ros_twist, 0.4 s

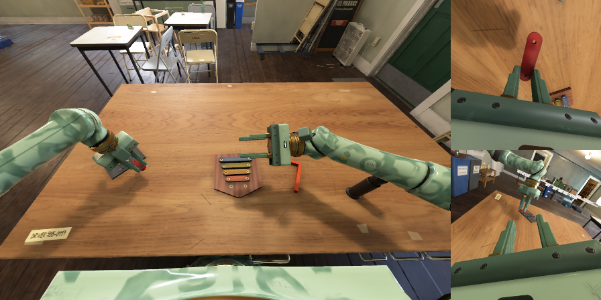R 420 -56 221, -1 100 -6, 81 4 58, 36. L 441 298 95, 0 -30 -95, 80 -57 18, 20. Base. Camera 162 -1 553, 60 -1 -80, -1 -100 0

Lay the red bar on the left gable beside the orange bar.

right_twist: {linear: {x: 0.002, y: 0.014, z: 0.002}, angular: {x: 0.09, y: -0.04, z: 0.00}}
right_gripper: {position: 0.036}
left_twist: {linear: {x: -0.024, y: -0.211, z: 0.099}, angular: {x: -0.92, y: -0.01, z: 0.00}}
left_gripper: {position: 0.017}
cmd_vel: {linear: {x: 0.000, y: 0.000}, angular: {z: 0.000}}
